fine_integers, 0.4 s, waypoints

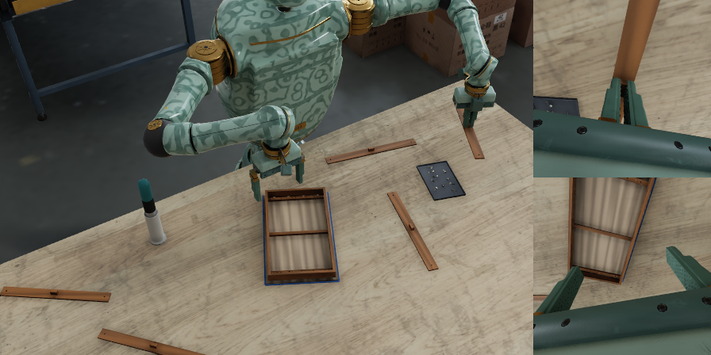R 479 -239 221, 0 0 -100, 1 -100 0, 110. L 408 459 79, 0 -1 -100, 45 89 -1, 7. Base. Camera 1518 -758 1374, -65 31 -69, 47 88 -5
47894,-23868,22147,-31394,-139,53,11000,40811,45924,7873,7335,30504,-213,660,0,0,0

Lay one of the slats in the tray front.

47957,-23874,22192,-31337,-12,56,11000,44145,38754,10372,15497,27128,-165,23,-1,1,1
